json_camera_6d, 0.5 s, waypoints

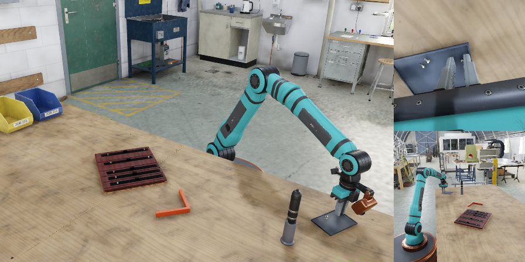R 556 313 1361, -6 89 45, 87 -18 47, 16. Base. Camera 858, 5 -90 -43
{"arm": {"position": [0.556, 0.313, 1.361], "rotation": [-0.497, -0.422, 0.758, 0.865, -0.178, 0.468], "gripper": 0.016}, "base": [0.000, 0.000, 0.000]}

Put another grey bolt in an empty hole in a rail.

{"arm": {"position": [0.559, 0.302, 1.355], "rotation": [-0.497, -0.422, 0.758, 0.865, -0.177, 0.469], "gripper": 0.016}, "base": [0.000, 0.000, 0.000]}
